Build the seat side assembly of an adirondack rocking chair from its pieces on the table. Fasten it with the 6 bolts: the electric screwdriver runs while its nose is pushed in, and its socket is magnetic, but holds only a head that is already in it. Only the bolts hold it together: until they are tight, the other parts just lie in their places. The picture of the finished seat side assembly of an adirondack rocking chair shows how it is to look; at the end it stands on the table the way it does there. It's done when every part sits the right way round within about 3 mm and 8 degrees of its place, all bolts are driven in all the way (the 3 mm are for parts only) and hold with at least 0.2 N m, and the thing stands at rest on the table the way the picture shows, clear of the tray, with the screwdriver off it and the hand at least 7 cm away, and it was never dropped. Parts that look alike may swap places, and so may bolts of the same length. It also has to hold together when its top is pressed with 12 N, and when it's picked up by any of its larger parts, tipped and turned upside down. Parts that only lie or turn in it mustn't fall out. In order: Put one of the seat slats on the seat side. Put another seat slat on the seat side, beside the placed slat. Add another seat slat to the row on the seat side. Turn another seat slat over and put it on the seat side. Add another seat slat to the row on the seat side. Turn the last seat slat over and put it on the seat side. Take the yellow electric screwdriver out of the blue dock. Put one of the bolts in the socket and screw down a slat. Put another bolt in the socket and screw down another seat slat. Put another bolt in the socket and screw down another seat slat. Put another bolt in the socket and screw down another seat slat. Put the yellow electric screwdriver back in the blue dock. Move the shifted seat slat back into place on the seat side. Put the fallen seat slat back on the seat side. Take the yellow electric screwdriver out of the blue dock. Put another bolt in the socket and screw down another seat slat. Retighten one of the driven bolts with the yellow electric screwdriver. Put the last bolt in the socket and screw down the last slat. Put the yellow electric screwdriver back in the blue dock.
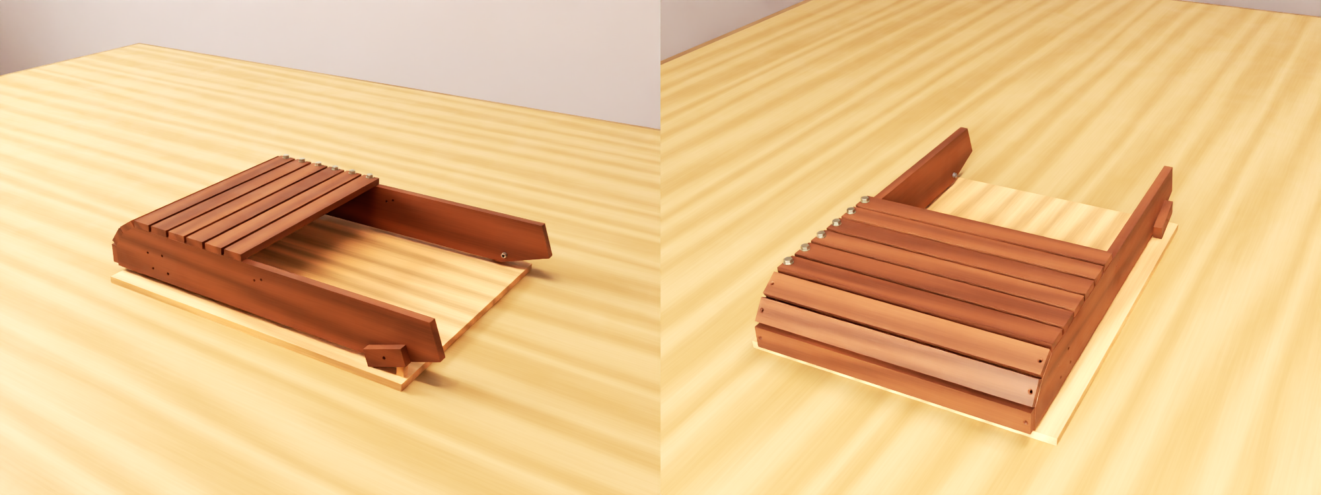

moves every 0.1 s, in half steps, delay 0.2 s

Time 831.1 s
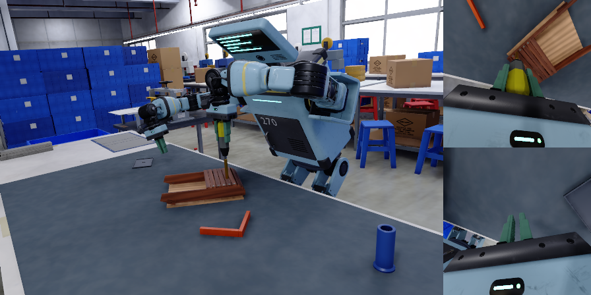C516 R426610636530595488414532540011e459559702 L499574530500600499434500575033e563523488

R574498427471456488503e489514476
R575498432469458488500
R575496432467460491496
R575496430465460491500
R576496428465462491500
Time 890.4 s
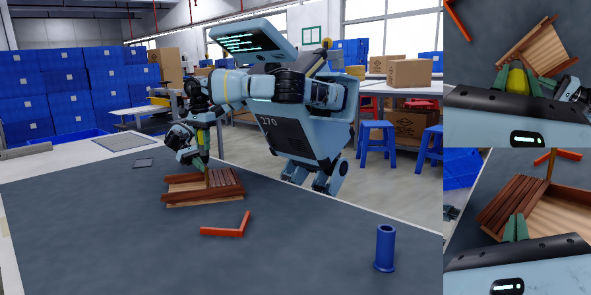C516 R479613566563550441431500427004e458587675 L481579529500600500434500575033e550527496

R500504502
R500504500
hold
R502504500
hold
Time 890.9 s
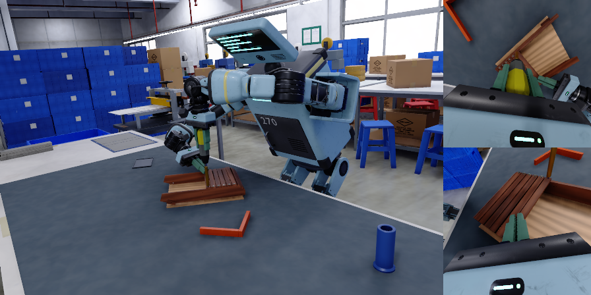C516 R478613566563550441431500427004e459588675 L481579529500600500434500575033e550527496

hold
hold
hold
hold
hold
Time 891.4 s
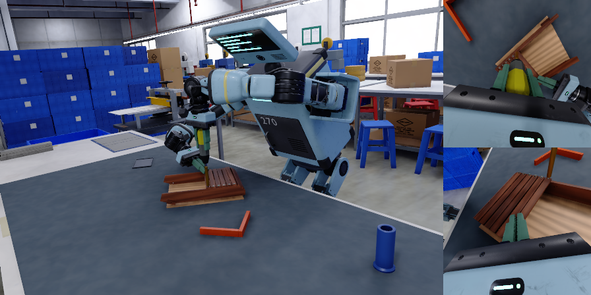C516 R479614566563550440431500427004e459588675 L481579529500600500434500575033e550527496

hold
hold
hold
hold
hold
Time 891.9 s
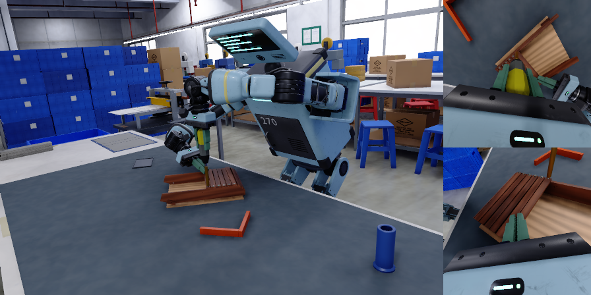C516 R479614566563550440431500427004e459588675 L481579529500600500434500575033e550527496

hold
hold
hold
hold
hold
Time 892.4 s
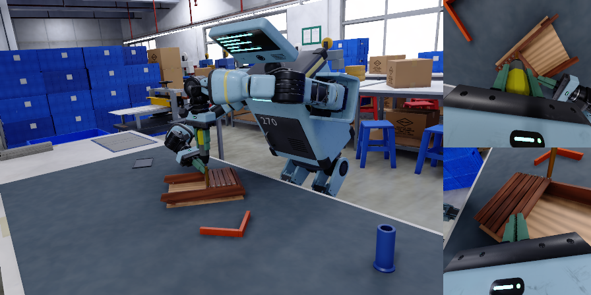C516 R479614566563550440431500427004e459588675 L481579529500600500434500575033e550527496

hold
hold
hold
hold
hold
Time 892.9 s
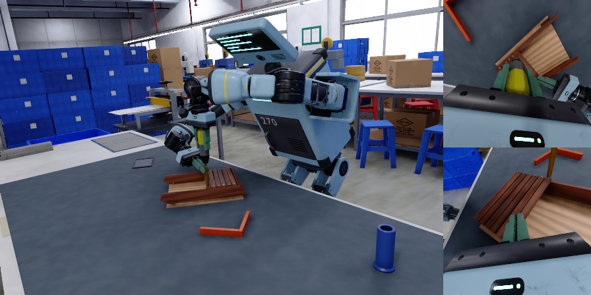C516 R479614566563550440431500427004e459588675 L481579529500600500434500575033e550527496

hold
hold
hold
hold
hold
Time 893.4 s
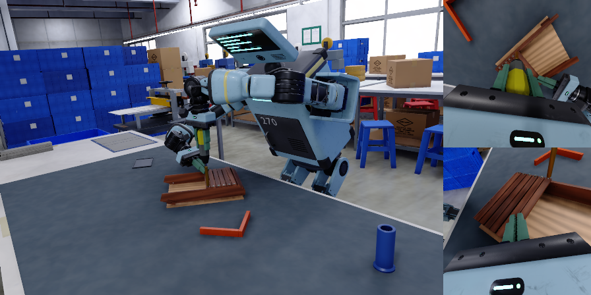C516 R479614566563550440431500427004e459588675 L481579529500600500434500575033e550527496

hold
hold
hold
hold
hold
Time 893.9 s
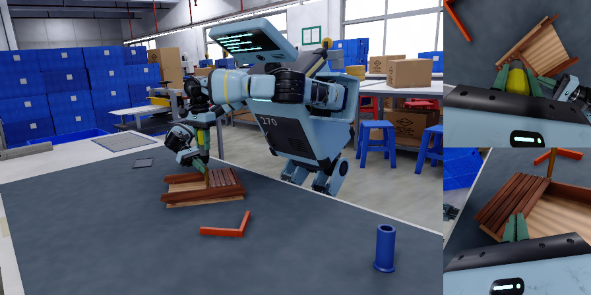C516 R479614566563550440431500427004e459588675 L481579529500600500434500575033e550527496

hold
hold
hold
hold
hold
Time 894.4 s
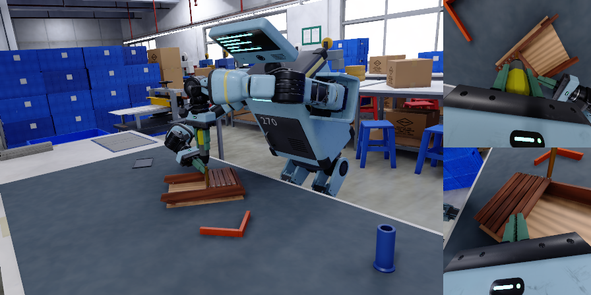C516 R479614566563550440431500427004e459588675 L481579529500600500434500575033e550527496

hold
L500502500
R500506500 L500504500
L500508500
R498506500 L500510498
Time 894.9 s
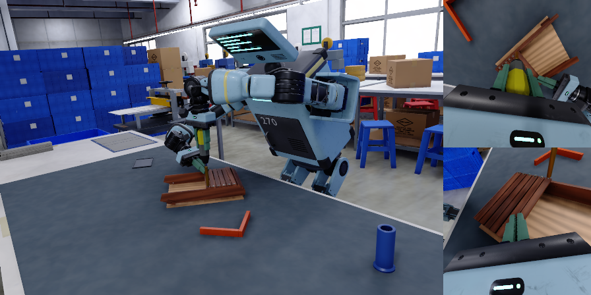C516 R479614566563550440431500427004e459588675 L481579529500600500434500575033e550527496

L500510498
R498506498 L500510498
L500510500
L500510500
hold
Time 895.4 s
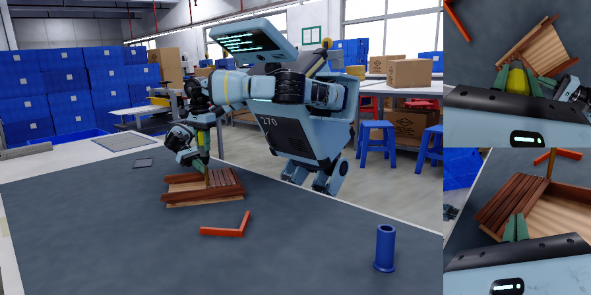C516 R478614566563549440431500427004e459588674 L481579529500600500434500575033e550528496

hold
hold
L500510500
hold
hold
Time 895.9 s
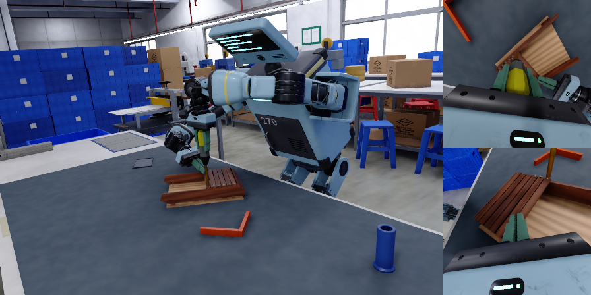C516 R478614566563549440431500427004e459588674 L481580529500600500434500575033e550528496

hold
hold
L500510498
hold
L500510500
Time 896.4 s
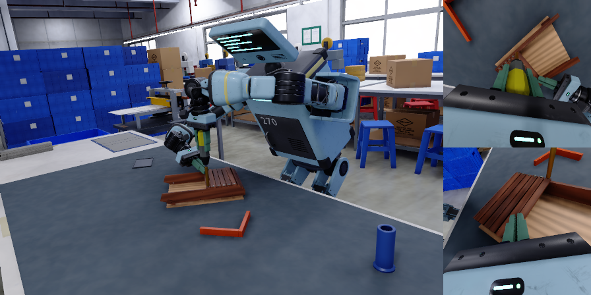C516 R478614566563549440431500427004e459588674 L481580529500600500434500575033e550528496

L498510500
hold
L500510498
hold
hold
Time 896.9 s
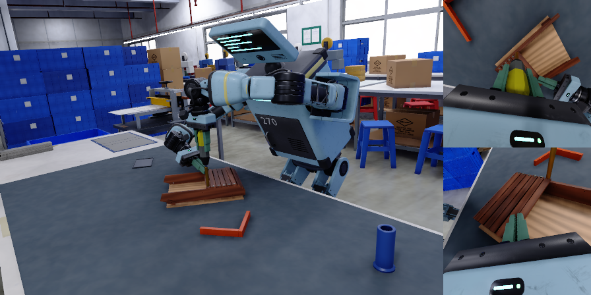C516 R478614566563550440431500427004e459588674 L481580529500600500434500575033e550528496

hold
hold
L500510500
hold
L500510500
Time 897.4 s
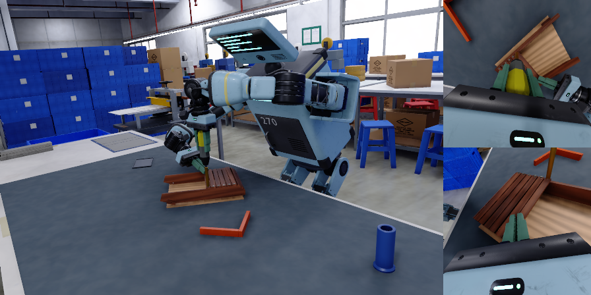C516 R478614566563549440431500427004e459588674 L481580529500600500434500575033e550528496

L500510500
hold
hold
L500510500
hold
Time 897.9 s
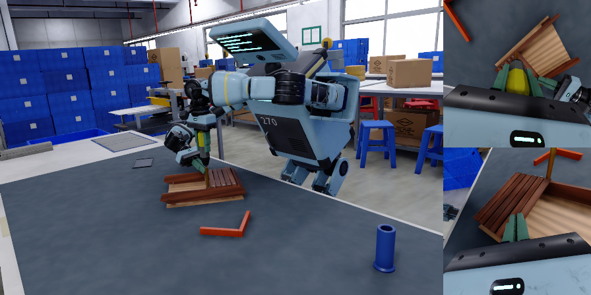C516 R478614566563550440431500427004e459588674 L481581529500600500433500575033e550528496

L500510498
hold
hold
hold
L500510498
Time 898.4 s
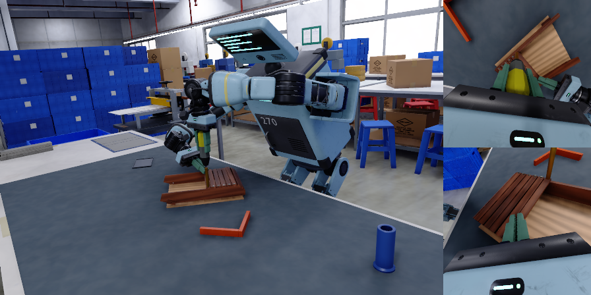C516 R478614566563550440431500427004e459588674 L481581529500600500434500575033e550529496

hold
L500510498
hold
hold
hold
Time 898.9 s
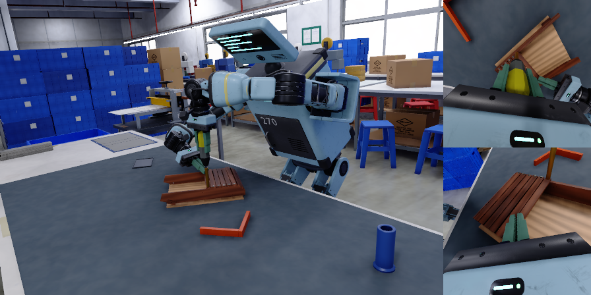C516 R478614566563550440431500427004e459588674 L481581529500600500434500575033e550529496

L500510498500502498500
hold
hold
L500510500
hold
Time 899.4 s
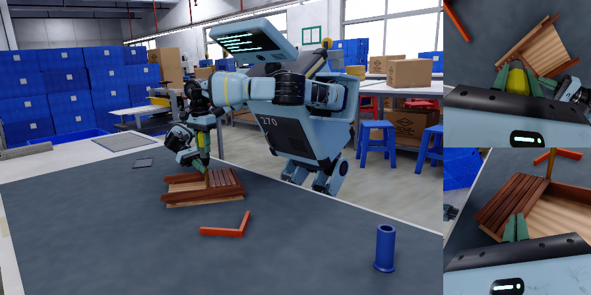C516 R478614566563550440431500427004e459588674 L481581529500600500433500575033e550529496

hold
hold
hold
hold
hold
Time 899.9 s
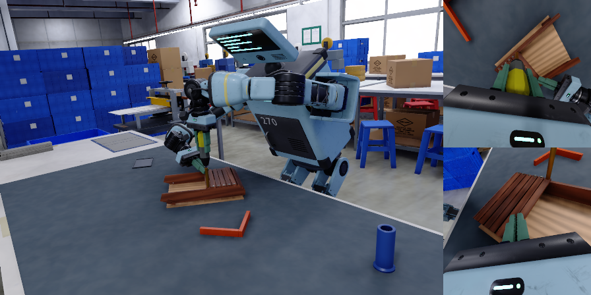C516 R478614566563550440431500427004e459588674 L481581529500600500433500575033e550529496

hold
hold
hold
hold
hold
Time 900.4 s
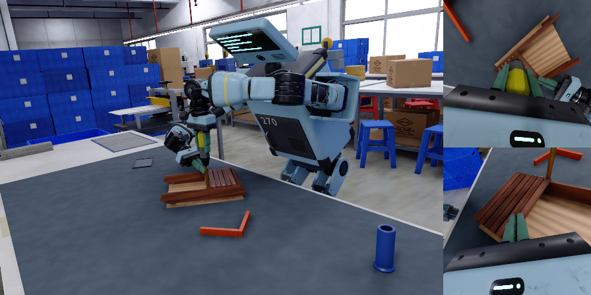C516 R478614566563550440431500427004e459588674 L481581529500600500433500575033e550529496

hold
hold
hold
hold
hold
